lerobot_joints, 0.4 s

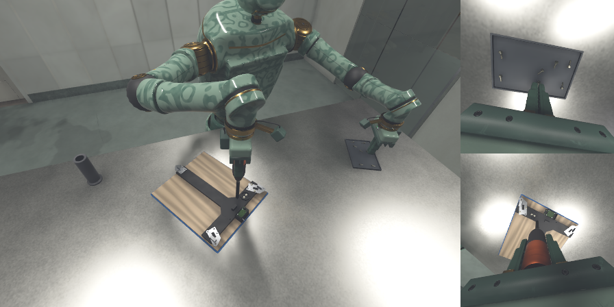R joints 122 52 -85 87 147 -133 26, 587 -330 177, 0 -1 -100, 86 -50 0, 35. L joints 84 24 -49 71 110 -138 -44, 659 216 15, 0 0 -100, -76 65 0, 2. Torso joints 142. Base. Camera 911 -542 643, -59 34 -73, 50 87 0
{"right_j1.pos": 122.2, "right_j2.pos": 52.0, "right_j3.pos": -85.5, "right_j4.pos": 87.1, "right_j5.pos": 146.8, "right_j6.pos": -133.5, "right_j7.pos": 25.9, "right_grip.pos": 32, "left_j1.pos": 84.1, "left_j2.pos": 24.1, "left_j3.pos": -49.2, "left_j4.pos": 71.0, "left_j5.pos": 110.0, "left_j6.pos": -138.5, "left_j7.pos": -44.3, "left_grip.pos": 1, "t1.pos": 141.9, "forward.pos": 0.0, "left.pos": 0.0, "turn_left.pos": 0.0}

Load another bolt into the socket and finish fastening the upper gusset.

{"right_j1.pos": 120.9, "right_j2.pos": 52.1, "right_j3.pos": -85.1, "right_j4.pos": 87.3, "right_j5.pos": 145.3, "right_j6.pos": -132.6, "right_j7.pos": 25.3, "right_grip.pos": 23, "left_j1.pos": 87.7, "left_j2.pos": 26.8, "left_j3.pos": -52.1, "left_j4.pos": 76.0, "left_j5.pos": 119.9, "left_j6.pos": -140.0, "left_j7.pos": -34.3, "left_grip.pos": 0, "t1.pos": 142.0, "forward.pos": 0.0, "left.pos": 0.1, "turn_left.pos": 0.0}
